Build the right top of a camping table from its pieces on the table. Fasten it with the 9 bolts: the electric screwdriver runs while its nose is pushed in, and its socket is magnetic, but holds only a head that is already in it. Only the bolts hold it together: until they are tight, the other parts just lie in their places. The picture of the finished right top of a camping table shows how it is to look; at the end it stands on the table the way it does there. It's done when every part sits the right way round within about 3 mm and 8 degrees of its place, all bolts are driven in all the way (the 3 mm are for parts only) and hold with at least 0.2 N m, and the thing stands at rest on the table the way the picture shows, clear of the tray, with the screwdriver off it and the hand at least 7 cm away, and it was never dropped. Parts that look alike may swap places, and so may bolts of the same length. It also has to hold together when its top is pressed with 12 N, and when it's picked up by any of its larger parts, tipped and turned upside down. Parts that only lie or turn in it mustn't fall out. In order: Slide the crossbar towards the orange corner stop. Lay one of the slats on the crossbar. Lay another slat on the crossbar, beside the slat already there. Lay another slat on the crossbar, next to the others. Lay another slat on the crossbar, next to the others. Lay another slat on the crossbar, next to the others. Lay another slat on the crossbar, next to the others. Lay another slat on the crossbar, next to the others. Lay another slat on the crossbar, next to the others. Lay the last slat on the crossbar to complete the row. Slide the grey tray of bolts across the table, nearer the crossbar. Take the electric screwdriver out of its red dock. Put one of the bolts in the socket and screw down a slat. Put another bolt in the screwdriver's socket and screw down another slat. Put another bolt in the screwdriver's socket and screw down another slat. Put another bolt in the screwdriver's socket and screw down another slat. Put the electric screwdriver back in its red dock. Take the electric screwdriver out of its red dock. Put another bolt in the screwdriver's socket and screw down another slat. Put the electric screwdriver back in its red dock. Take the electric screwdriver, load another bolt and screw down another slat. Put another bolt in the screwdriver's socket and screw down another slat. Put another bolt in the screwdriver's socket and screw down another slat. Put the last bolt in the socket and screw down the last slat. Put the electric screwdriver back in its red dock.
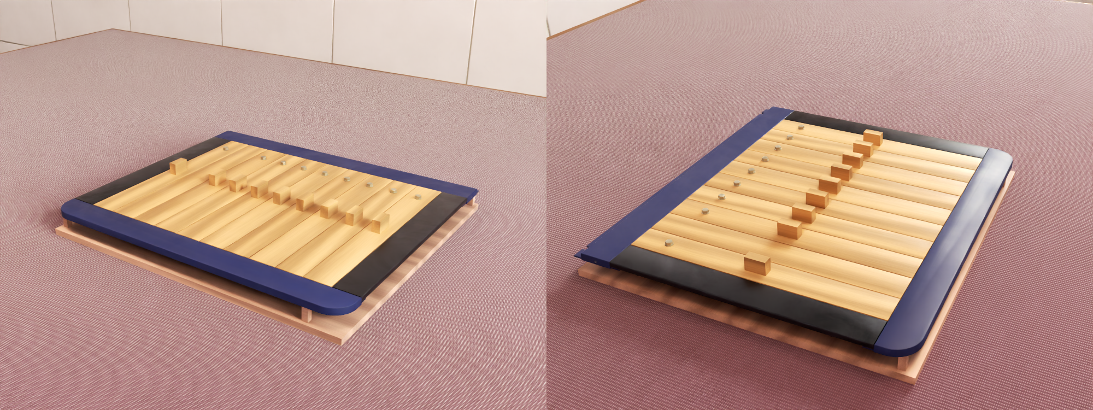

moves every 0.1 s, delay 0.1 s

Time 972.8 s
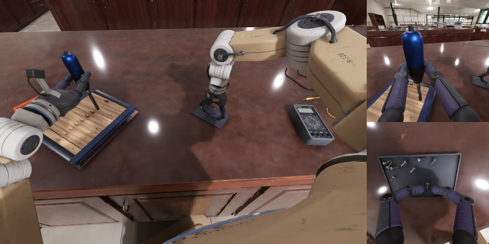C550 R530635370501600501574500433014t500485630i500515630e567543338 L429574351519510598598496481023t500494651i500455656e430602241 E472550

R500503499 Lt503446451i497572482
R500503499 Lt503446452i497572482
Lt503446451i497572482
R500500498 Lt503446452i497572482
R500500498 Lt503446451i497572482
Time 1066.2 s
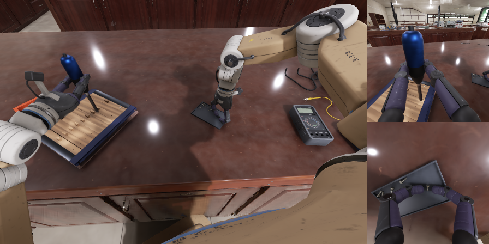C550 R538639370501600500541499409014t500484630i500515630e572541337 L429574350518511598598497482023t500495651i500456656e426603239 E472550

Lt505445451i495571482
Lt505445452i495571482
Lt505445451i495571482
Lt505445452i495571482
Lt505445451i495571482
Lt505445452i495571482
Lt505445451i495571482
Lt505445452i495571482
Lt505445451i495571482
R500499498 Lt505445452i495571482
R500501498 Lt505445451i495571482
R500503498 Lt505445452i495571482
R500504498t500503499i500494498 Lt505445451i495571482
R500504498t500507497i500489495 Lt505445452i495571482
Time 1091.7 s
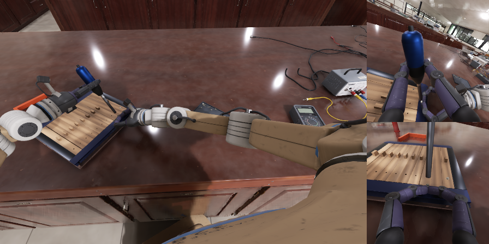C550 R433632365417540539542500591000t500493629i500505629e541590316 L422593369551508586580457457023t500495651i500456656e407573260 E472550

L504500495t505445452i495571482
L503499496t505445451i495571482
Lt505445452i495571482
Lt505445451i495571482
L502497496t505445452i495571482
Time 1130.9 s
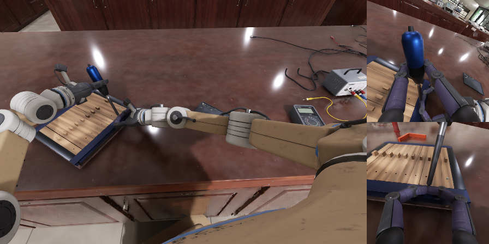C550 R433632365417540539542500591000t500493630i500504629e541590316 L426596375535533588589459480023t500495651i500456656e416579260 E472550

Lt506445452i494571482
L501499498t506445451i494571482
L501500497t506445452i494571482
L502500497t506445451i494571482
L502501496t506445452i494571482
L503502496t506445451i494571482
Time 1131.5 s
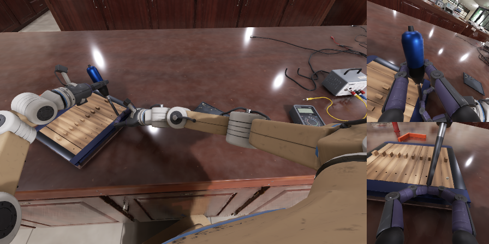C550 R433632365417540539542500591000t500493630i500504629e541590316 L426597375535533588589459480023t500495651i500456656e416579260 E472550

L502503496t506445452i494571482
L502504497t506445451i494571482
L502504497t506445452i494571482
Ri500496498 Lt506445451i494571482
Rt500503498 Lt506445452i494571482
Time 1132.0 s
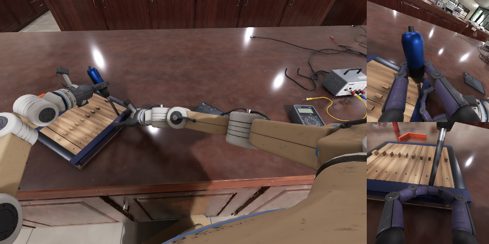C550 R433632365417540539542500591000t500494629i500504629e541590316 L427598375535533588589460479023t500495651i500456656e416580259 E472550

Lt506445451i494571482
L502499497t506445452i494571482
Rt500502499i500497499 L501497498t506445451i494571482
L500496498t506445452i494571482
Lt506445451i494571482
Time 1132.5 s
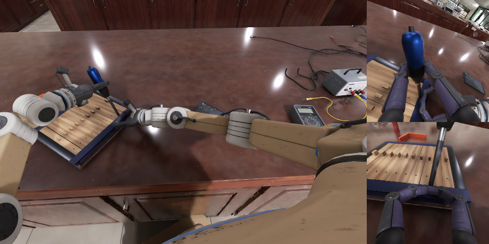C550 R433632365417540539542500591000t500494629i500504629e541590316 L427598374535533588589460479023t500495651i500456656e416580260 E472550

Rt500503499i500496498 Lt506445452i494571482
Rt500504498 L501497498t506445451i494571482
Ri500495497 Lt506445452i494571482
Rt500505497i500494496 Lt506445451i494571482
Ri500493496 Lt506446452i494571482
Rt500505497i500492495 Lt506445451i494571482
Rt500506497i500491495 Lt506446452i494571482
Rt500506496i500490494 Lt506446452i494571482
Rt500507496 Lt506446452i494571482
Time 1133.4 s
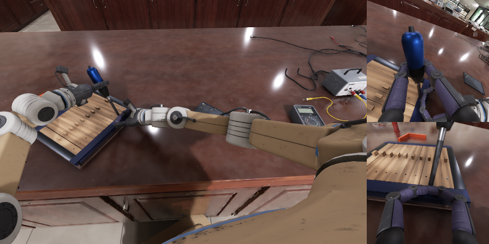C550 R433632365417540539542500591000t500495629i500504629e541590316 L427597374535533588589460479022t500495651i500456656e416580260 E472550

Ri500489493 L500496498t506446452i494571482
Rt500508495i500488492 L499495498t506446451i494571482
Ri500487491 L499495498t506446452i494571482
Rt500509494i500486491 Lt506446451i494571482
Ri500485490 Lt506446452i494571482
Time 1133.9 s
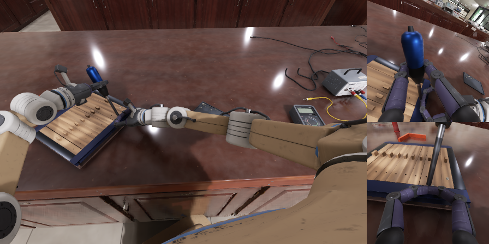C550 R433632365417540539542500591000t500495629i500504630e541590316 L426597374535533588589459479022t500494651i500456656e416579260 E472550

Rt500510493 Lt506446451i494571482
Ri500484489 Lt506446452i494571482
L501497498t506446451i494571482
Rt500511493 Lt506446452i494571482
Lt506446451i494571482
Lt506446452i494571482
Rt500509494i500486490 Lt506446451i494571482
Lt506446452i494571482
Ri500485490 Lt506446451i494571482
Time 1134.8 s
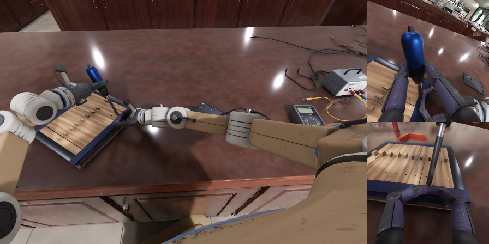C550 R433632365417540539542500591000t500495630i500504630e541590316 L426596375535533588589459480022t500494651i500456656e416579260 E472550

Rt500510493i500485489 Lt506446452i494571482
Ri500484489 Lt506446451i494571482
Lt506446452i494571482
Ri500484488 Lt506446451i494571482
Lt506446452i494571482
Rt500511492i500483488 Lt506446451i494571482
Lt506446452i494571482
Lt506446452i494571482
Lt506446452i494571482
Ri500484488 Lt506446452i494571482
Lt506446452i494571482
Ri500483488 Lt506446452i494571482
Lt506446452i494571482
Lt506446452i494571482
Ri500484488 Lt506446452i494571482
Lt506446452i494571482
Lt506446453i494571482
Ri500483488 Lt506446452i494571482
Lt506446453i494571482
Lt506446452i494571482
Ri500484488 Lt506446453i494571482
Lt506446452i494571482
Lt506446453i494571482
Ri500483488 Lt506446452i494571482
Lt506446453i494571482
Lt506446452i494571482
Ri500484488 Lt506446453i494571482
Lt506446452i494571482
Lt506446453i494571482
Ri500483488 Lt506446452i494571482
L500497498t506446453i494571482
L500495499t506446452i494571482
Rt500509493i500485489 L499492500t506446453i494571482
Rt500502496i500494494 L498489501t506446452i494571482
R501497499t500493500i500506499 L497486501500500501500t506446453i494571482
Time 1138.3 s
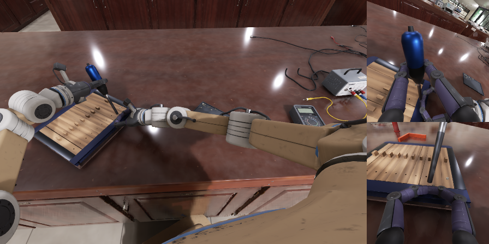C550 R433632365417540539542500591000t500495629i500504630e541590316 L426594375535533588589459479022t500495651i500456656e415578261 E472550

Rt500489502i500511501 L496483499501500502500t506446452i494571482
R501496498t500491502i500511502 L497481496502499503500t506446453i494571482
R501495498t500495500 L500481491504499504500t506446452i494571482
R503493497 L502481485506499506500t506446453i494571482
R506491496 L504482477508498508500t506446452i494571482
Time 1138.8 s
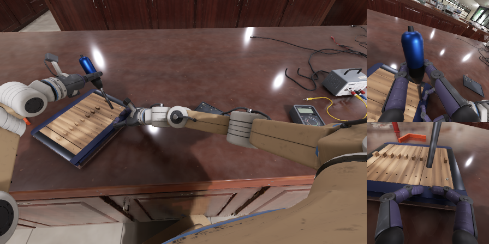C550 R433631365417540539542500591013t500485630i500514631e541590316 L424587374533531589591464479022t500495651i500456656e415579260 E472550

R510490495 L507482472509497510500t506446453i494571482
R514489494 L508483470510497510500t506446452i494571482
R517489492 L508484470510497510500t506446453i494571482
R519489491 L508485471509498510500t506446452i494571482
R519490490 L508486473509498509500t506446453i494571482
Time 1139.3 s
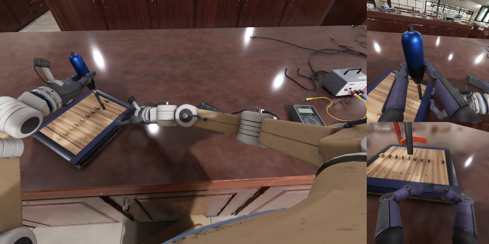C550 R439626362417540539542500591014t500484630i500515631e549592318 L427579360523521595597484480022t500495651i500456656e419594249 E472550

R517492491 L507488477508498508500t506446452i494571482
R513493494 L505491482506499506500t506446453i494571482
R508495496 L503493488504499504500t506446452i494571482
R504496497 L501496493t506446453i494571482
L501497496501500501500t506446452i494571482
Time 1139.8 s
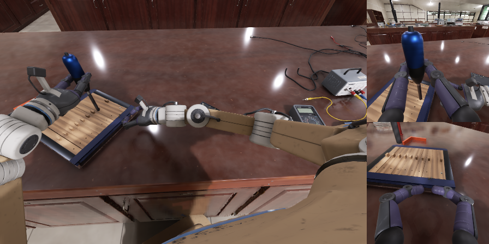C550 R446623359417540539542500591014t500484630i500515631e558593318 L429574351518513597598496482022t500495651i500456656e422602240 E472550

Lt506446453i494571482
Lt506446452i494571482
L500498499t506446453i494571482
Lt506446452i494571482
Lt506446453i494571482
Lt506446452i494571482
Lt506446453i494571482
Lt506446452i494571482
R501499499 Lt506446453i494571482
Lt506446452i494571482
Lt506446453i494571482
Lt506446452i494571482
Lt506446453i494571482
Lt506446452i494571482
Lt506446453i494571482
Lt506446453i494571482
Lt506446453i494571482
Lt506446453i494571482
Lt506446453i494571482
Lt506446453i494571482
Lt506446453i494571482
Lt506446453i494571482
Lt506446453i494571482
Lt506446453i494571482
Lt506446453i494571482
Lt506446453i494571482
Lt506446453i494571482
Lt506446453i494571482
Lt506446453i494571482
Lt506446453i494571482
Lt506446453i494571482
Lt506446453i494571482
Lt506446453i494571482
Lt506446453i494571482
Lt506446453i494571482
Lt506446453i494571482
Lt506446453i494571482
Lt506446453i494571482
Lt506446453i494571482
Lt506446453i494571482
Lt506446453i494571482
Lt506446453i494571482
Lt506446453i494571482
Lt506446453i494571482
Lt506446453i494571482
Lt506446453i494571482
Lt506446453i494571482
Lt506446453i494571482
Lt506446453i494571482
Lt506446453i494571482
Lt506446453i494571482
Lt506446453i494571482
Lt506446453i494571482
Lt506446453i494571482
Lt506446453i494571482
Lt506446453i494571482
Lt506446453i494571482
Lt506446453i494571482
Lt506446453i494571482
Lt506446453i494571482
Lt506446453i494571482
Lt506446453i494571482
Lt506446453i494571482
Lt506446453i494571482
Lt506446453i494571482
Lt506446453i494571482
Lt506446453i494571482
Lt506446453i494571482
Lt506446453i494571482
Lt506446453i494571482
Lt506446453i494571482
Lt506446453i494571482
Lt506446454i494571482
Lt506446453i494571482
Lt506446453i494571482
Lt506446453i494571482
Lt506446453i494571482
Lt506446452i494571482
Lt506446453i494571482
Lt506446452i494571482
Lt506446453i494571482
Lt506446452i494571482
Lt506446453i494571482
Lt506446452i494571482
Lt506446453i494571482
Lt506446452i494571482
Lt506446453i494571482
Lt506446452i494571482
Lt506446453i494571482
Lt506446452i494571482
Lt506446453i494571482
Lt506446452i494571482
Lt506446453i494571482
Lt506446452i494571482
Lt506446453i494571482
Lt506446452i494571482
Lt506446453i494571482
Lt506446452i494571482
Lt506446453i494571482
Lt506446452i494571482
Lt506446452i494571482
Lt506446452i494571482
Lt506446452i494571482
Lt506446451i494571482
Lt506446452i494571482
Lt506446451i494571482
Lt506446452i494571482
Lt506446451i494571482
Lt506446452i494571482
Lt506446451i494571482 B501503495
Lt506446452i494571482 B504512481
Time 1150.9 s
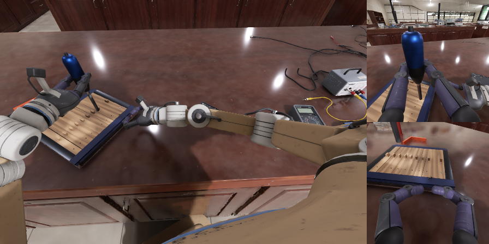C550 R446623359417540539542500591014t500484630i500515631e558593318 L429574351518513597598497482022t500495651i500456656e422602240 E472550

Lt506446452i494571482 B509524463
Lt506446452i494571482 B512532449
Lt506446452i494571482 B513536443
Lt506446452i494571482 B512533447
Lt506446452i494571482 B509524462
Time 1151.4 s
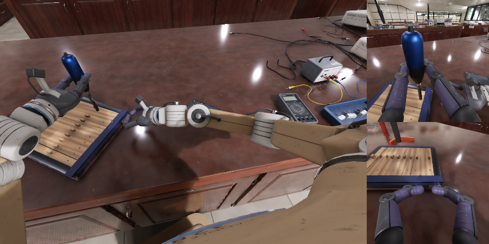C550 R447623359417540539542500591014t500484630i500515631e560593318 L429574351518513597598496482022t500495651i500456656e423602240 E472550

Lt506446452i494571482 B505513480
Lt506446452i494571482 B502510485
Lt506446452i494571482 B502517474
Lt506446452i494571482 B504528458
Lt506446452i494571482 B505536446
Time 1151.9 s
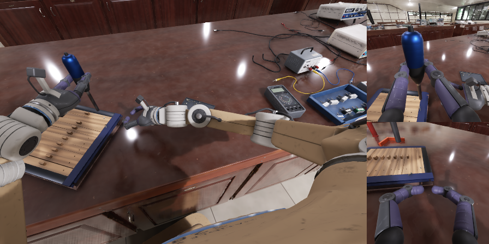C550 R446623359417540539542500591014t500484630i500515631e558593317 L429574351518513597598497482022t500495651i500456656e421602239 E472550

Lt506446452i494571482 B506537444
Lt506446452i494571482 B505532452
Lt506446452i494571482 B503522466
R502498499 Lt506446453i494571482
Lt506446452i494571482
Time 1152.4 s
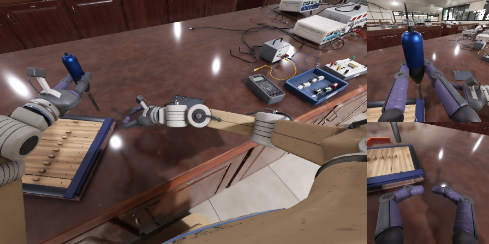C550 R447623359417540539542500591014t500484630i500515631e560593319 L430574351519513597598496482022t500495651i500456656e423602240 E472550

Lt506446453i494571482
Lt506446452i494571482
Lt506446453i494571482
Lt506446452i494571482
Lt506446453i494571482
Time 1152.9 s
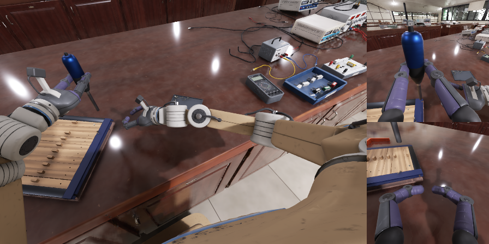C550 R446623359417540539542500591014t500484630i500515631e559593318 L429574351518513597598497482022t500495651i500456656e422602240 E472550

Lt506446452i494571482
Lt506446453i494571482
Lt506446452i494571482
Lt506446453i494571482
Lt506446452i494571482
Lt506446453i494571482
Lt506446452i494571482
Lt506446453i494571482
Lt506446452i494571482
Lt506446453i494571482
Lt506446452i494571482 E501500
Lt506446453i494571482 E515500
Lt506446452i494571482 E541500
Lt506446453i494571482 E576500
Lt506446452i494571482 E609500
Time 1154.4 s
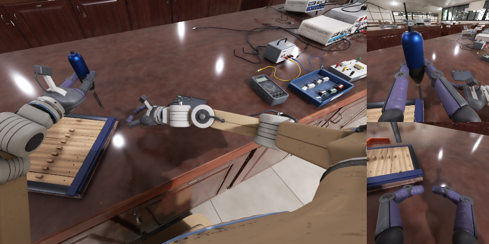C550 R453623362419540543547500588014t500484630i500515631e563593315 L435574354523513596597497477022t500495651i500456656e423602244 E475550

Lt506446453i494571482 E632500
Lt506446452i494571482 E641500
Lt506446453i494571482 E636500
Lt506446452i494571482 E615500
Lt506446453i494571482 E582500
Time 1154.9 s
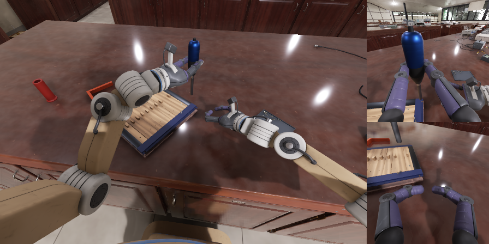C550 R547623360466540585593500537014t500484630i500515631e601593253 L529574366580513558559497419022t500495651i500456656e448602290 E515550

Lt506446452i494571482
Lt506446453i494571482
Lt506446452i494571482
Lt506446453i494571482
Lt506446452i494571482
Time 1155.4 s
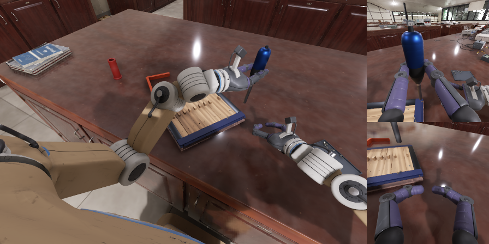C550 R574623347485540590599500516014t500484630i500515631e603593230 L557574356591513540540497409022t500495651i500456656e461602300 E528550

Lt506446453i494571482
Lt506446452i494571482
Lt506446453i494571482
Lt506446452i494571482
Lt506446453i494571482
L498498501t506446452i494571482
L496498504500499500500t506446453i494571482
L494498509500497501500t506446452i494571482
L491497514499496501500t506446453i494571482
L488497520498495501500t506446452i494571482
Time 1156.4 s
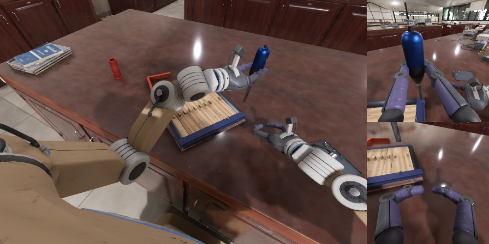C550 R574623346485540591599500516014t500484630i500515631e603593230 L556574359590514542542496410022t500495651i500456656e461602301 E528550

L484497527498493502500t506446453i494571482
L480498531498492502500t506446452i494571482
L478498532498492502500t506446453i494571482
L477498531499492502500t506446452i494571482
L477498530499491502500t506446453i494571482
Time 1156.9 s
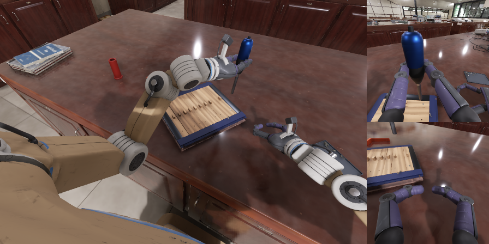C550 R574623346485540591599500516014t500484630i500515631e603593230 L548574372584518550552494415022t500495651i500456656e460599305 E528550

L477497529499491501500t506446452i494571482
L475497530499491501500t506446453i494571482
L473498530499491502500t506446452i494571482
L472497530499491501500t506446453i494571482e491492513
L472497529499491501500t506446452i494571482
